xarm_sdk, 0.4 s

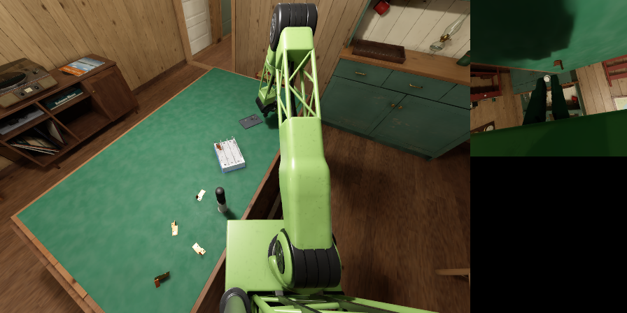R 967 -142 58, 49 -66 -57, 80 60 0, 10. Base. Head 0 54. Camera 13 195 807, 59 0 -81, 0 -100 0
arm.set_servo_cartesian([967.3, -141.6, 58.2, -179.9, 55.2, 127.1])
arm.set_gripper_position(85)
base.move(0.0, 0.0, 0.0)
head.move(-0.1, 54.1)

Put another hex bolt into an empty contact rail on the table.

arm.set_servo_cartesian([968.6, -148.4, 56.9, -180.7, 52.2, 118.9])
arm.set_gripper_position(1)
